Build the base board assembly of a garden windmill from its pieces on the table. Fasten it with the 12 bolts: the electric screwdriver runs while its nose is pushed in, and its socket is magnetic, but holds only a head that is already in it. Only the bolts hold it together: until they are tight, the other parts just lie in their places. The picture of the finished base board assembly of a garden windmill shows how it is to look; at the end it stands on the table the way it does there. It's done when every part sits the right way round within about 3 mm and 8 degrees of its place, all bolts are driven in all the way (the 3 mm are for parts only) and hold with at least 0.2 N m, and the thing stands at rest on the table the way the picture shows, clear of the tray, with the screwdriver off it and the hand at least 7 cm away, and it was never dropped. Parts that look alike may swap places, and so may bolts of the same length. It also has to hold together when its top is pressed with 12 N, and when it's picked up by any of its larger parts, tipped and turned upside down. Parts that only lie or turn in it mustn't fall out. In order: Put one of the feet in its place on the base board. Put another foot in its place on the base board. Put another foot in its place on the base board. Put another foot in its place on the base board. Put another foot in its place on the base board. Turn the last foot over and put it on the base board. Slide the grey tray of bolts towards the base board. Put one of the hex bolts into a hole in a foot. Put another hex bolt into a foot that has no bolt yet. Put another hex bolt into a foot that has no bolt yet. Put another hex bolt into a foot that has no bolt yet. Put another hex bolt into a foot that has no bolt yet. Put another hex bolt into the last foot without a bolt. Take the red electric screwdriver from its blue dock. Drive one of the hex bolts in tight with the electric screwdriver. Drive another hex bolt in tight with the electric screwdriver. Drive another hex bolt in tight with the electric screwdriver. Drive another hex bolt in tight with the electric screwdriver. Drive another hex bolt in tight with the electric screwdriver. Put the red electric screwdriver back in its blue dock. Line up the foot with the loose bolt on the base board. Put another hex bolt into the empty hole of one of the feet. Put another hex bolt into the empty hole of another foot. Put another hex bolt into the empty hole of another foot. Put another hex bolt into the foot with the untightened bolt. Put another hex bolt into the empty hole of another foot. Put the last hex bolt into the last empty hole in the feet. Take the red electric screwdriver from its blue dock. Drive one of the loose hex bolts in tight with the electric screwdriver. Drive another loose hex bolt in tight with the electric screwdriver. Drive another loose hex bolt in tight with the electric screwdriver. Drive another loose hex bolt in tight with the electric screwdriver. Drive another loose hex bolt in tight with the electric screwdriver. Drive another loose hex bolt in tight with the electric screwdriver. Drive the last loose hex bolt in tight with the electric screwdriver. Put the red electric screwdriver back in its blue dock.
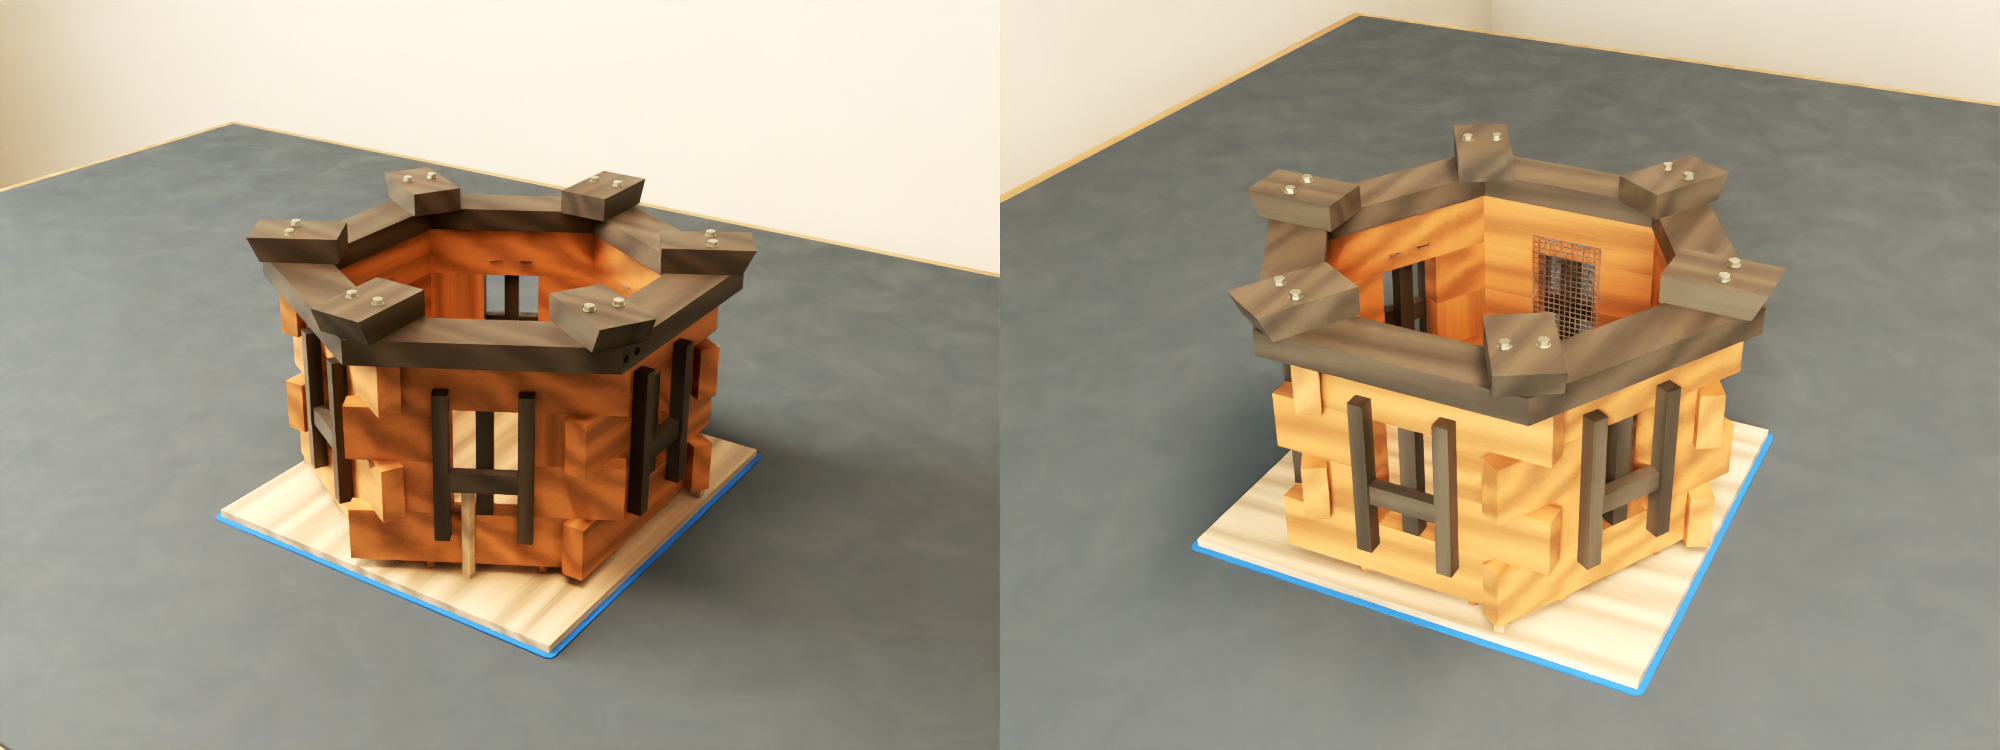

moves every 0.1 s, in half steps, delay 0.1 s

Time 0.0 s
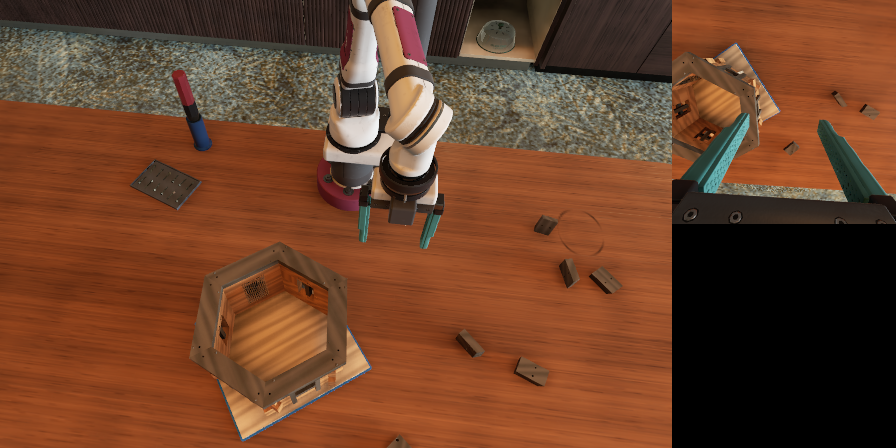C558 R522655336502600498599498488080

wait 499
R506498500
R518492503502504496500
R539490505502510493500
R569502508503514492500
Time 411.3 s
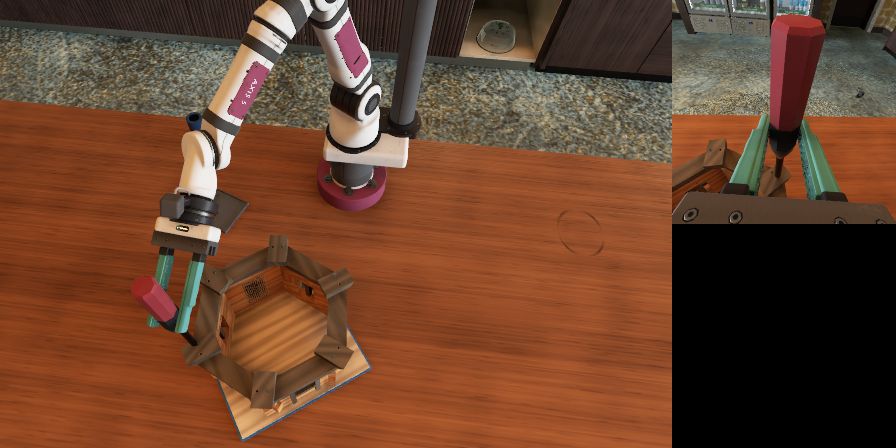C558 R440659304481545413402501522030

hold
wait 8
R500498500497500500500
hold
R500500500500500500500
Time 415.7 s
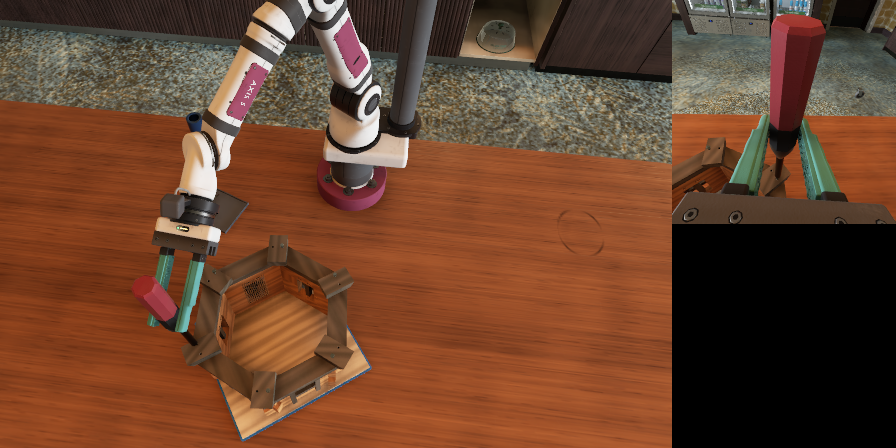C558 R440660305481545413402501522030

hold
R501502501
hold
hold
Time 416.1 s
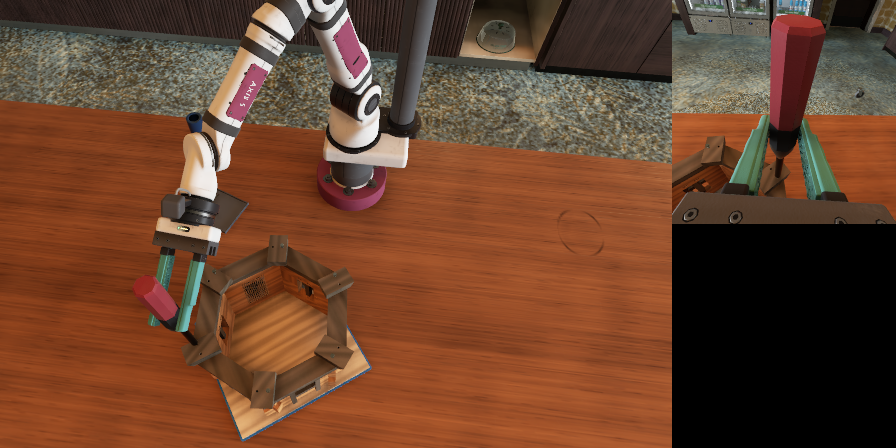C558 R440661306481545413402501522030

hold
hold
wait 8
R500500500
R500504500
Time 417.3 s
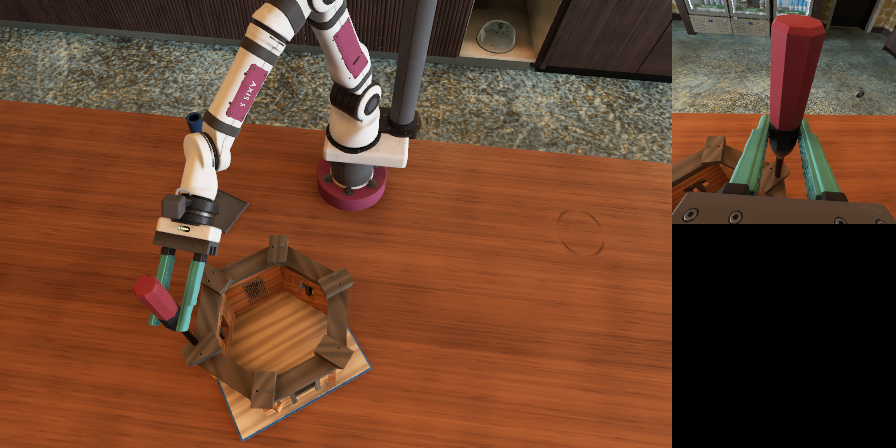C558 R440661306481545413402501522030

R500508500
R499512501
R500510500
R500510500
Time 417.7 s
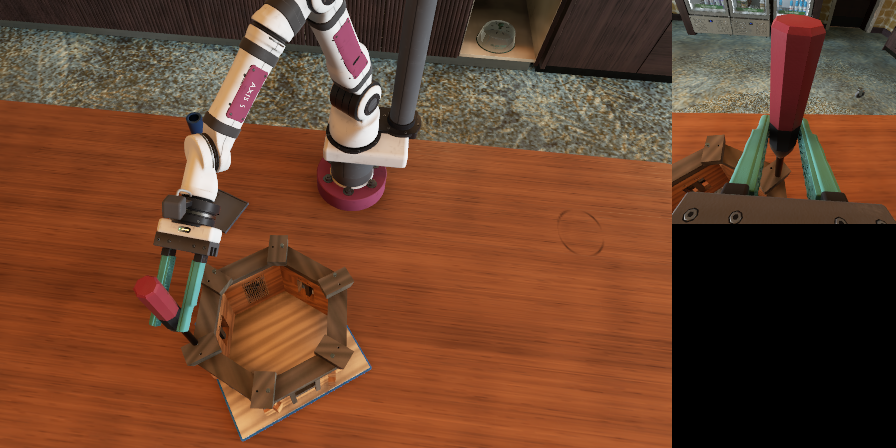C558 R440661306481545413402501522030

hold
R500508500
hold
hold
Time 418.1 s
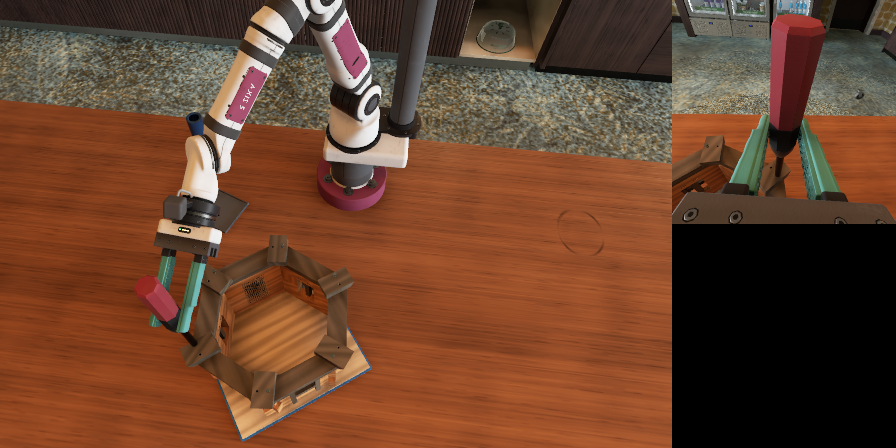C558 R440662305480543412403501522030

R503508500
hold
hold
hold
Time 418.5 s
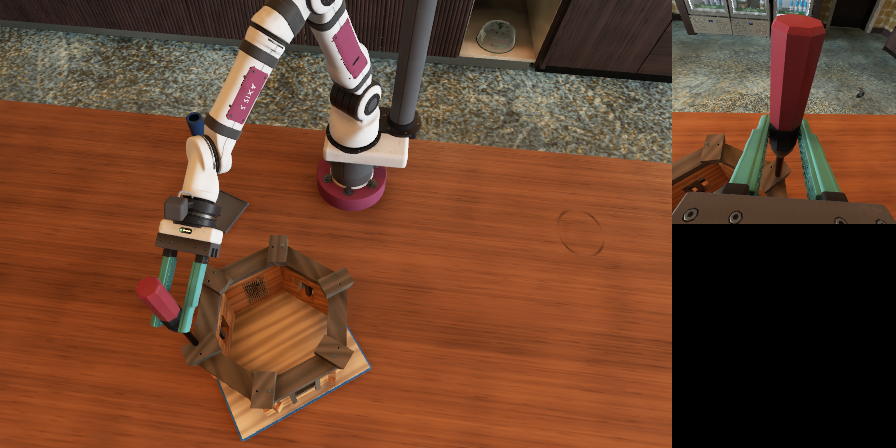C558 R440662306481545413402501522030

hold
hold
hold
R500506500
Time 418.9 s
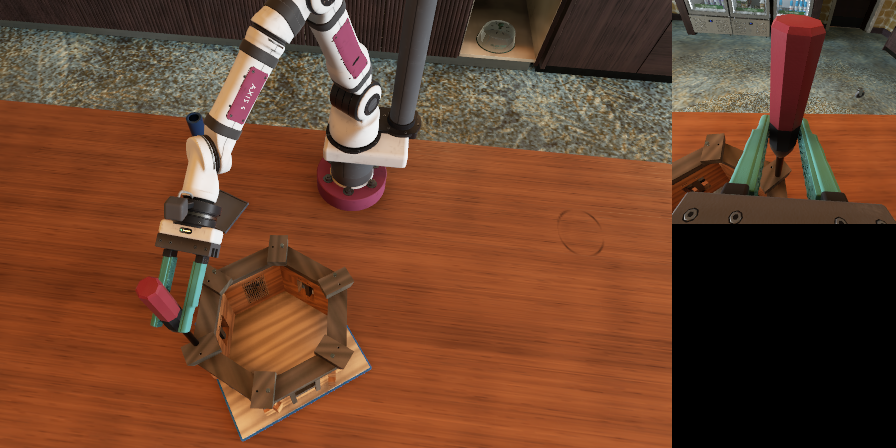C558 R440662306481545413402501522030

hold
hold
hold
hold
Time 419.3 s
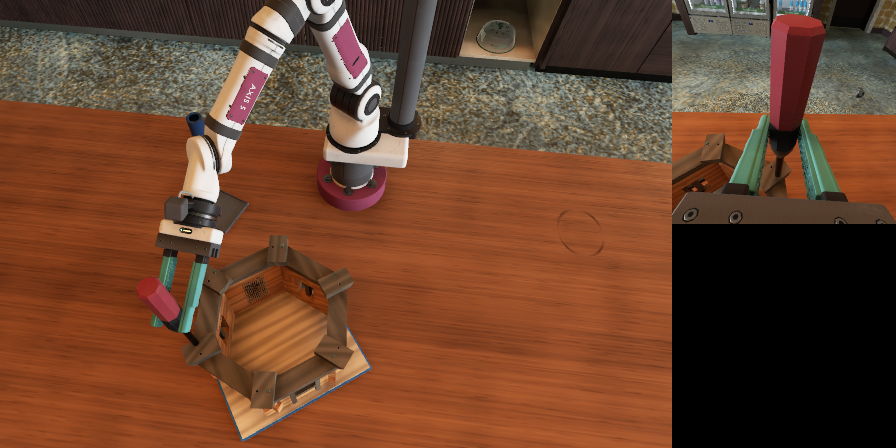C558 R440662306481544413402501522030

hold
hold
hold
hold
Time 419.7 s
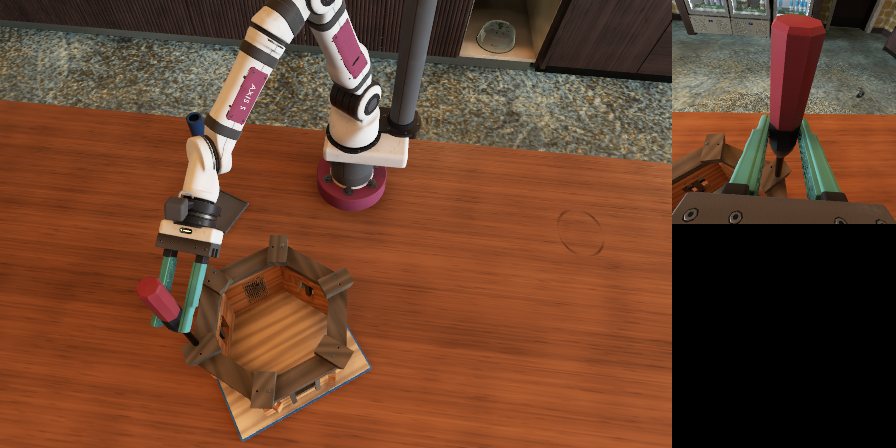C558 R440662306481545413402501522030

hold
hold
hold
hold
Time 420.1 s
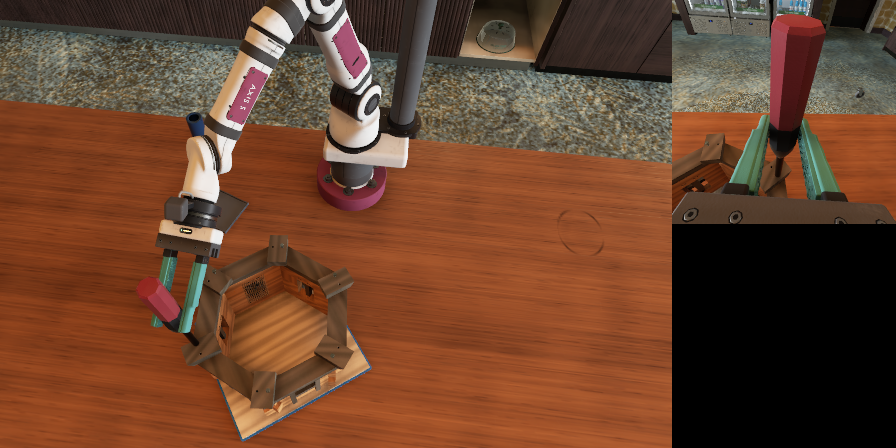C558 R440662306481545413402501522030

hold
hold
hold
hold
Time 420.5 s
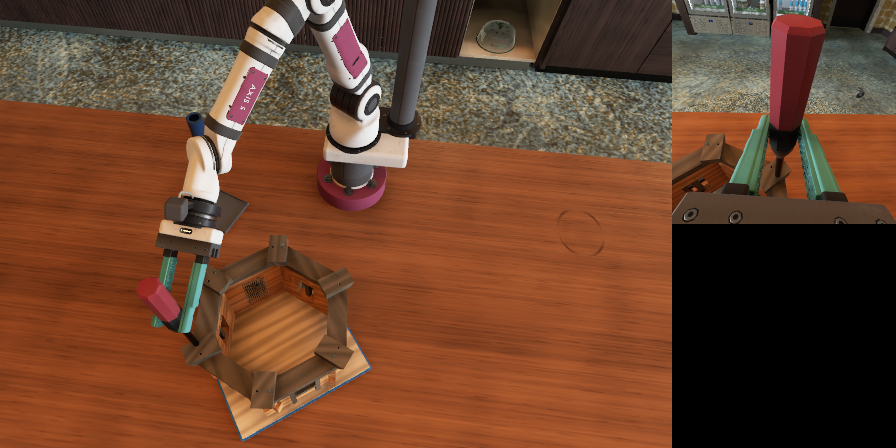C558 R440662306481545413402501522030

hold
hold
hold
hold
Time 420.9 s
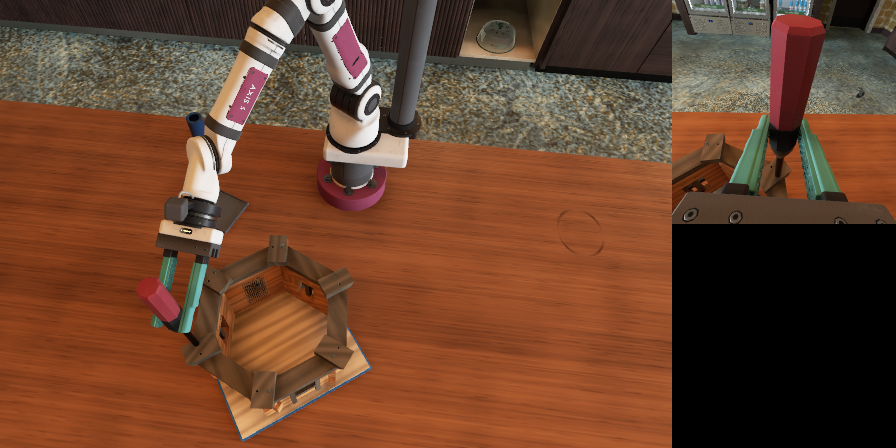C558 R440662306481545413402501522030

hold
hold
hold
hold
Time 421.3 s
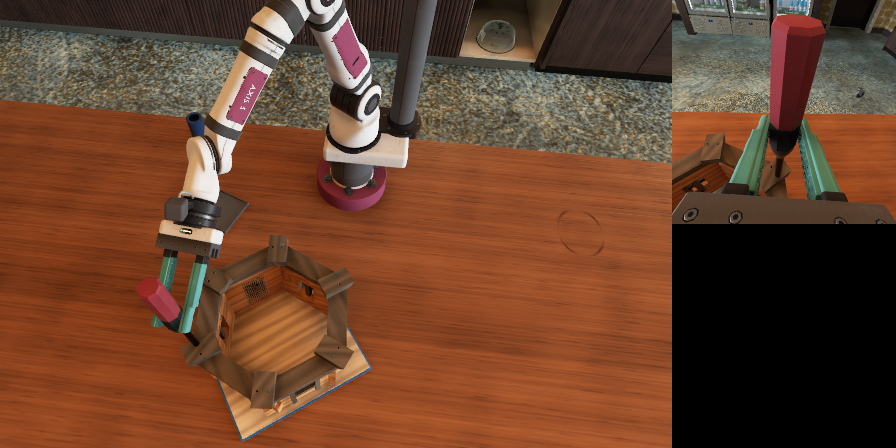C558 R440662306481545413402501522030

hold
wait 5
R499504499
R499506499
R500506500
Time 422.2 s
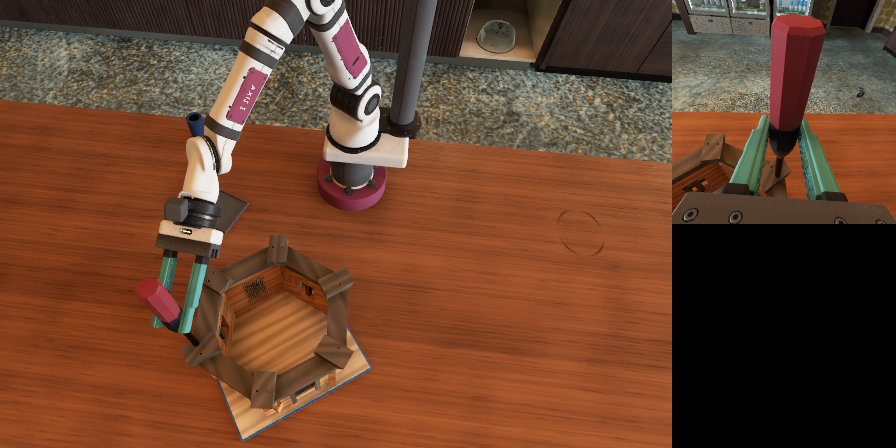C558 R440663306481545413402501522030

hold
hold
hold
R500506500
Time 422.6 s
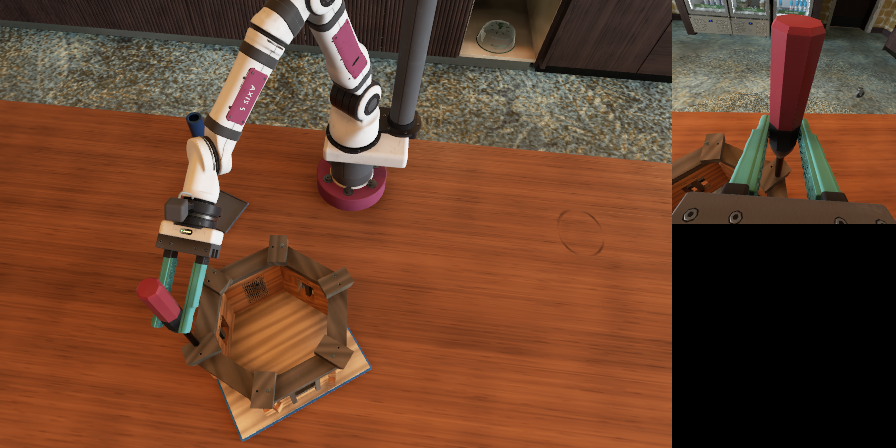C558 R440663306481545413402501522030

hold
hold
R500506500
hold
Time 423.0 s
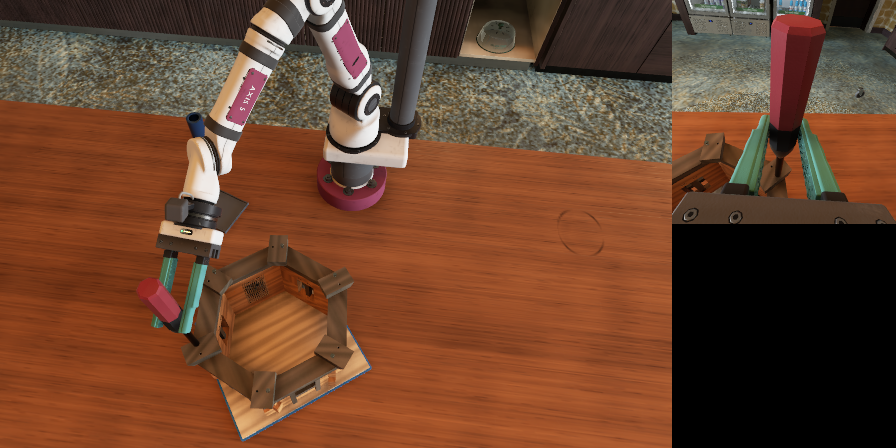C558 R440663306481545413402501522030

hold
hold
hold
hold
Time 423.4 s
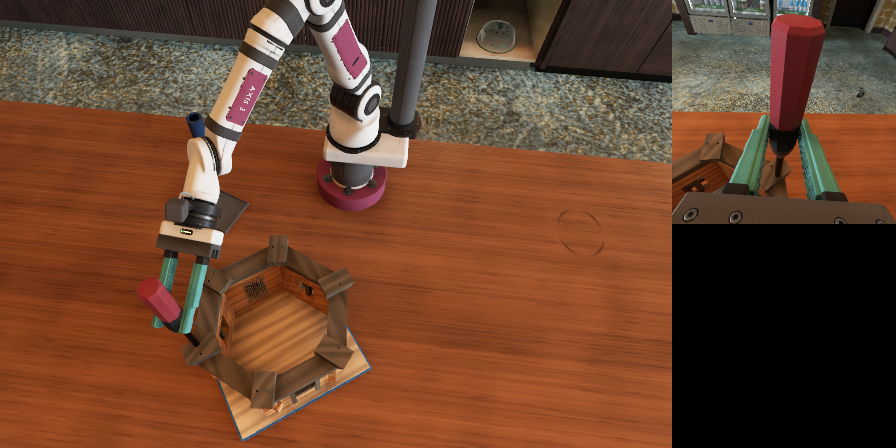C558 R440663306481544413402501522030

R500506500
hold
hold
R500506500
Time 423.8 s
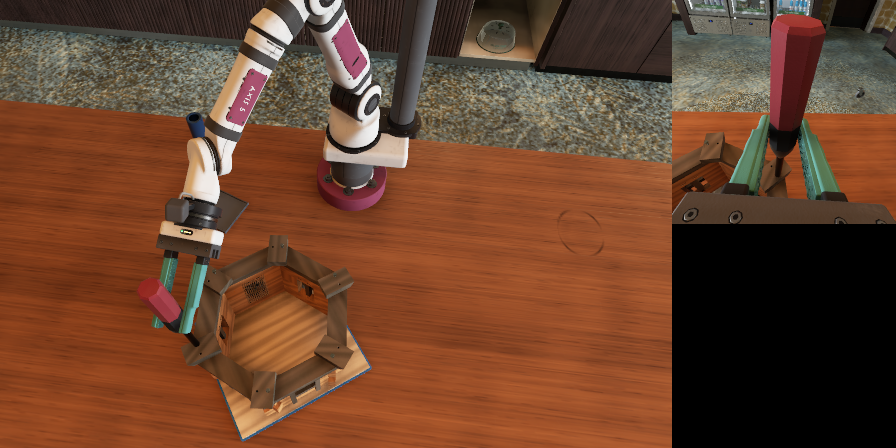C558 R440663306481544413402501522030

hold
hold
R500506500
hold
